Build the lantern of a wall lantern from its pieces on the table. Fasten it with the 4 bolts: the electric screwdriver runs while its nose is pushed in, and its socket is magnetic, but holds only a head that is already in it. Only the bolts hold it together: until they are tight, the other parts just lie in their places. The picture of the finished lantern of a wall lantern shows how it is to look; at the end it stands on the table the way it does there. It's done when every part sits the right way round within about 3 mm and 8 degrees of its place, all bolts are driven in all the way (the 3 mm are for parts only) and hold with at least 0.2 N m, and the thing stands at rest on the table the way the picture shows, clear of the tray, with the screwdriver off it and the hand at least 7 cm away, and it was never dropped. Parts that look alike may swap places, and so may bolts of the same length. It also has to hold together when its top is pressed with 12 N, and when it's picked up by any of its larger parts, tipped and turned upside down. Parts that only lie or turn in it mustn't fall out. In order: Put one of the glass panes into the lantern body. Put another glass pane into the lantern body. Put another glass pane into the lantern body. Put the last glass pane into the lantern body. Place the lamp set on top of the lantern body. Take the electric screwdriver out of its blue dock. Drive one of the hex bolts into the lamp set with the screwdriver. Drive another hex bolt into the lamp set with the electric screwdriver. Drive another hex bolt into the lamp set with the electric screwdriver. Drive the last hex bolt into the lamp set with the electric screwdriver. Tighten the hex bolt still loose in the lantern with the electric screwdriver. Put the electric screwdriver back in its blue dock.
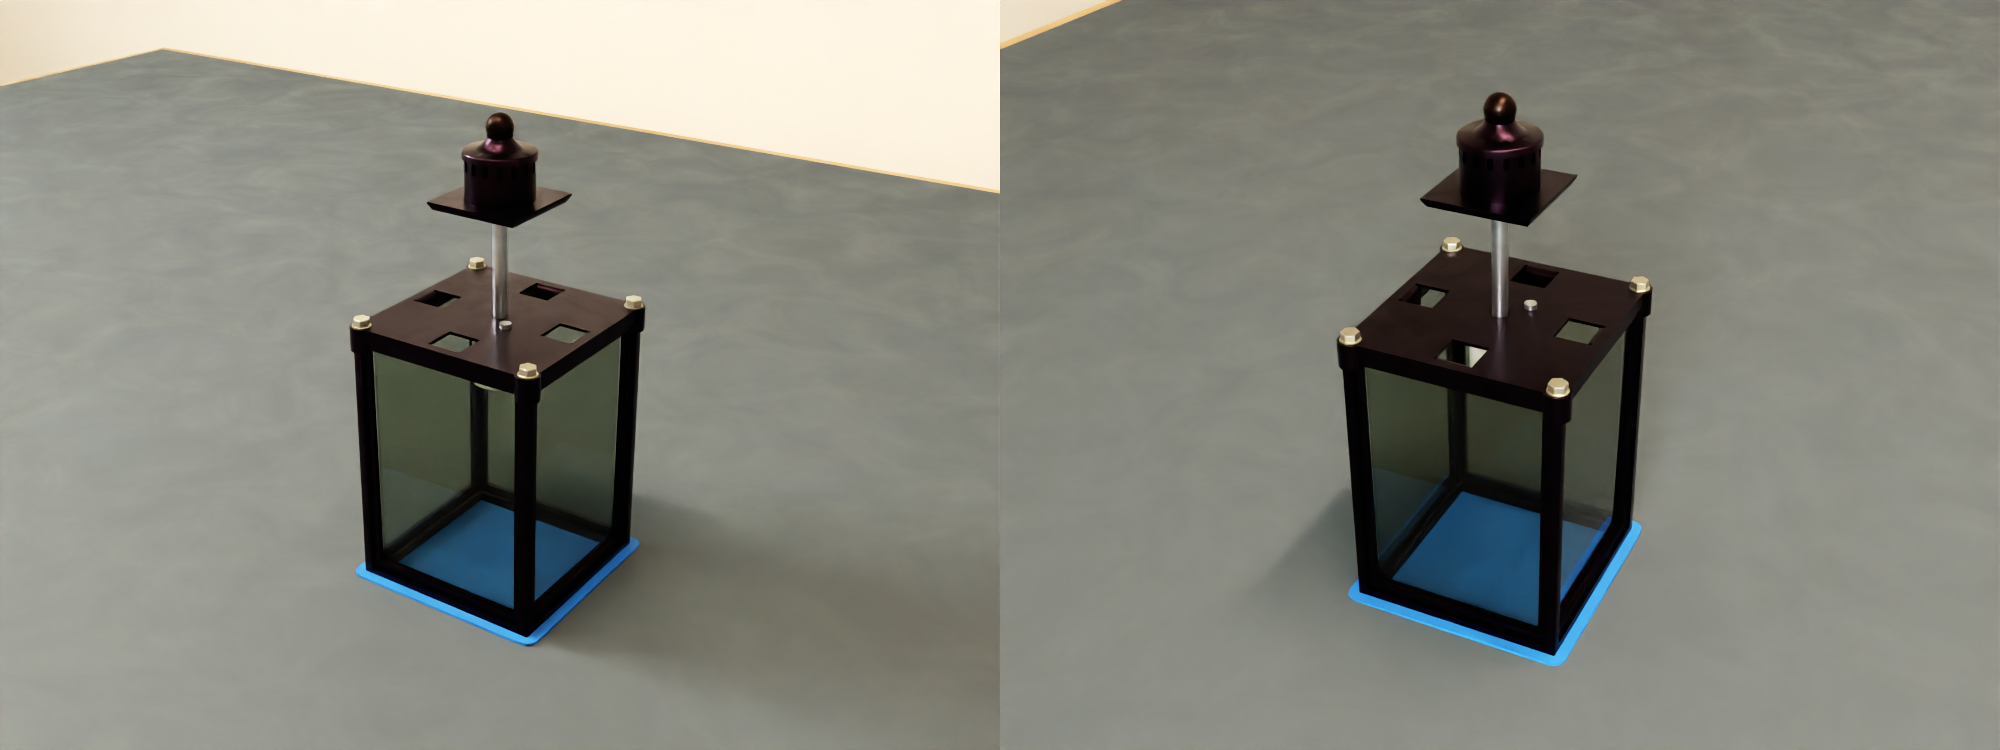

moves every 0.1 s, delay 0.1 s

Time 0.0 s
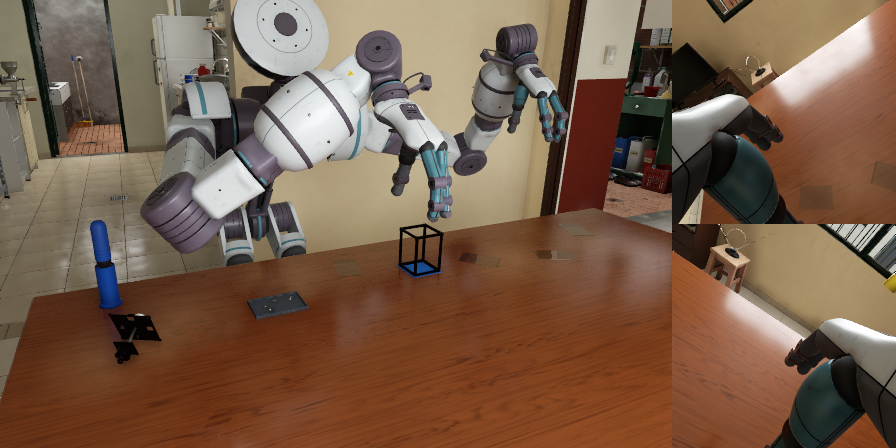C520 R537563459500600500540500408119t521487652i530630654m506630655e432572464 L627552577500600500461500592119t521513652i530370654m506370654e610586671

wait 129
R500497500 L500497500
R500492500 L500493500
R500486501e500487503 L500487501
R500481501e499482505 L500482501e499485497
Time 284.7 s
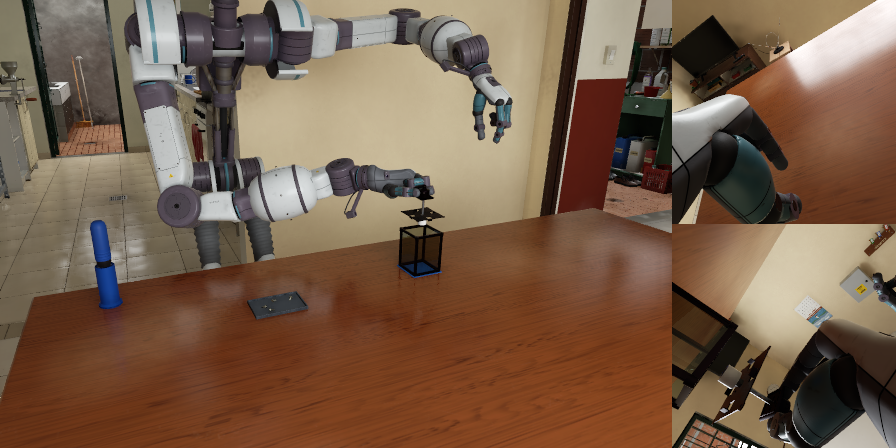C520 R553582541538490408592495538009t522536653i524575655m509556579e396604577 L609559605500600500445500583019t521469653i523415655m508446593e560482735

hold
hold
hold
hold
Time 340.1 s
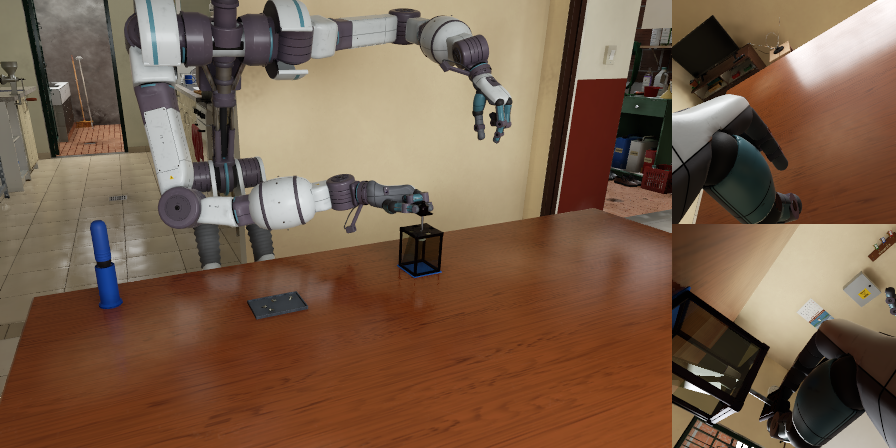C520 R553593541537489408592496538009t522536653i524574655m509556579e395606582 L609559605500600500445500583019t521469653i523415655m508446593e560482735

R500497500
R500496499
R500497499
R501496499
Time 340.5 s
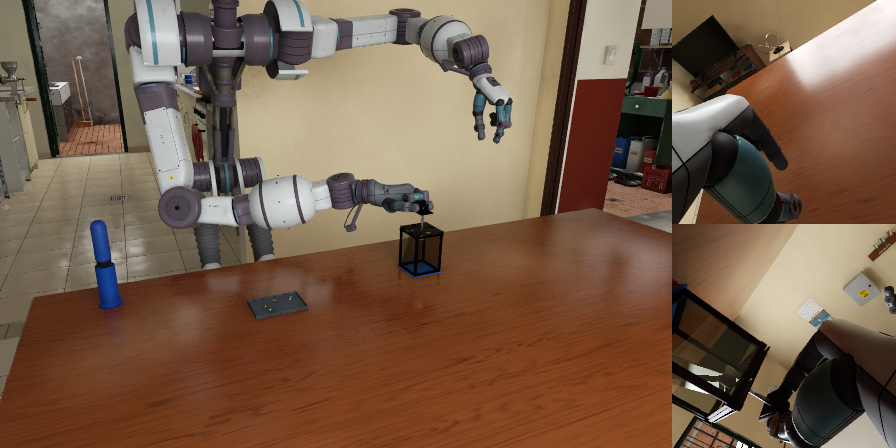C520 R553592541537489408592496538009t523536653i524574655m509556579e395606582 L609559605500600500445500583019t521469653i523415655m508446593e560482735

R500496500
R500496500
hold
R499499500
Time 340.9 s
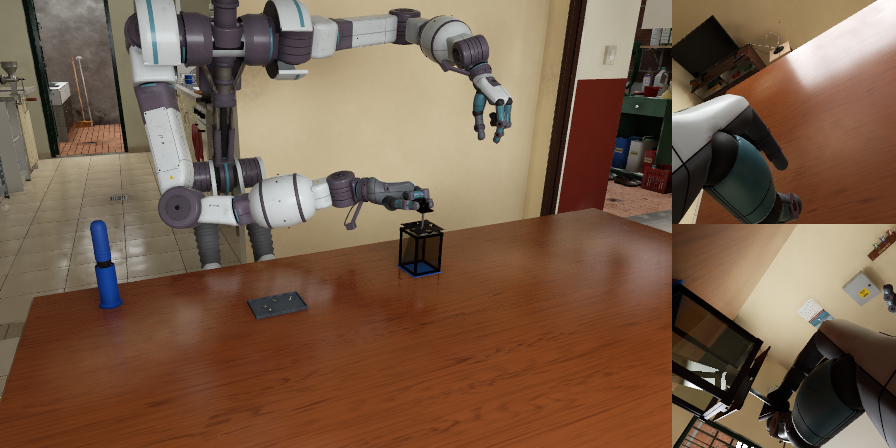C520 R553590541537489408592496538009t523536653i524574655m509556579e395606581 L609559605500600500445500583019t521469653i523415655m508446593e560482735

R498500499
R496500499
R495500498
R495500498
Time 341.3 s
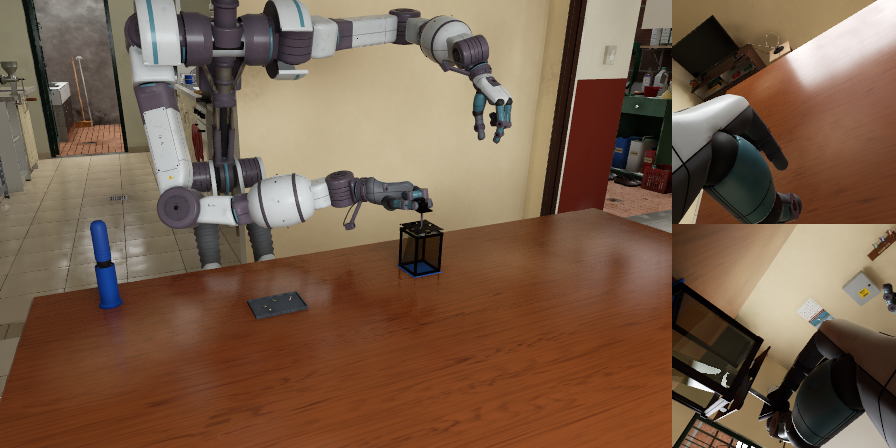C520 R552590541538489408592496538009t523536653i524574655m509556579e394606581 L609559605500600500445500583019t521469653i523415655m508446593e560482735

R495500498
R495500498
R495500497
R496500498
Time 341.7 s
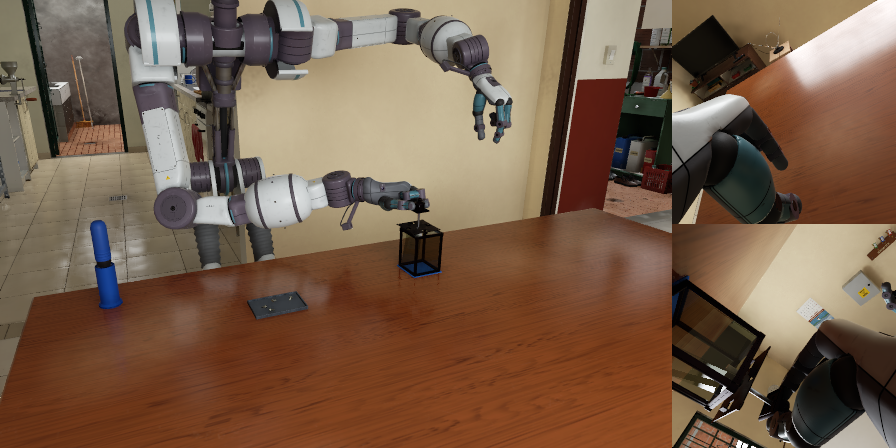C520 R550590540538489408592496538009t523536653i524574655m509556579e392606580 L609559605500600500445500583019t521469653i523415655m508446593e560482735

R497500499
R498500500
hold
hold
